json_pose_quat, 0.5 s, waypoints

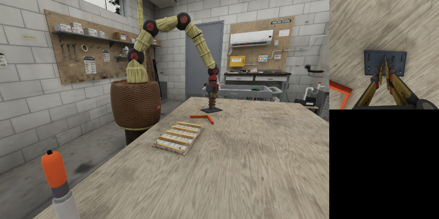R 563 246 799, 0 -1 -100, 60 80 0, 7. Base. Camera 716 -967 1141, -41 86 -29, 91 42 -3
{"arm": {"position": [0.563, 0.246, 0.799], "rotation": [0.003, 0.319, 0.948, -0.002], "gripper": 0.007}, "base": [0.000, 0.000, 0.000]}

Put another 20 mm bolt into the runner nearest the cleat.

{"arm": {"position": [0.562, 0.253, 0.800], "rotation": [0.001, 0.310, 0.951, 0.003], "gripper": 0.011}}
